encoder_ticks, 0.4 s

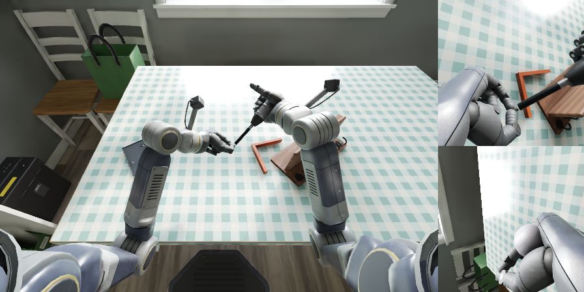R joints 30 27 -39 117 19 -69 143, 569 -112 261, 73 67 10, 48 -40 -78, 0, tips 15 21 124, 21 27 114, 7 42 75, -10 38 74, -22 37 73. L joints -2 20 -17 111 34 -89 73, 437 -48 143, -17 -87 -46, -86 -10 50, 0, tips 18 -39 106, 19 -51 107, 7 -44 67, -10 -42 59, -22 -41 54. Torso joints 504. Base. Head 0 53. Camera 108 -1 597, 60 0 -80, 0 -100 0
2388,2358,1603,3384,2260,1258,3671,0,15,21,124,21,27,114,7,42,75,-10,38,74,-22,37,73,2027,2280,1858,3311,2431,1037,2874,0,18,-39,106,19,-51,107,7,-44,67,-10,-42,59,-22,-41,54,504,0,0,2048,2048,2651

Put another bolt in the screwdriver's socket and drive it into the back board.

2387,2355,1602,3389,2257,1252,3673,0,24,48,116,25,12,100,7,42,72,-10,40,66,-21,39,60,2027,2279,1858,3312,2431,1037,2874,0,18,-41,105,19,-49,106,7,-44,67,-10,-42,58,-21,-40,54,504,0,0,2048,2048,2651
